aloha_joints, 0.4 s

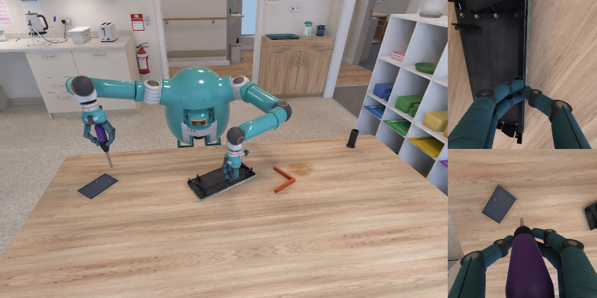R joints 110 98 -60 96 109 -104 -61, 473 -403 1020, 2 6 -100, 1 100 6, 24, tips 0 -20 144, 12 22 146, -12 20 146. L joints 104 53 -70 90 -84 90 84, 527 113 824, -13 -5 -99, 90 41 -14, 0, tips 0 6 144, 12 -5 145, -12 -4 146. Torso joints 376. Base. Camera 1442 -44 1586, -83 12 -55, 14 99 0
[1.821, 0.921, -1.228, 1.569, -1.466, 1.573, 1.471, 0.00, 0.000, 0.006, 0.144, 0.012, -0.005, 0.145, -0.012, -0.004, 0.146, 1.916, 1.717, -1.055, 1.681, 1.901, -1.819, -1.060, 0.19, 0.000, -0.020, 0.144, 0.012, 0.022, 0.146, -0.012, 0.020, 0.146, 0.376, 0.000, 0.000, 0.000]

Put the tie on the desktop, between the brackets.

[1.822, 0.903, -1.237, 1.553, -1.467, 1.582, 1.474, 0.00, 0.000, -0.019, 0.129, 0.012, 0.017, 0.132, -0.012, 0.020, 0.131, 1.918, 1.717, -1.053, 1.680, 1.902, -1.822, -1.059, 0.07, 0.000, 0.006, 0.132, 0.012, -0.002, 0.137, -0.012, -0.001, 0.137, 0.376, 0.000, 0.000, 0.000]
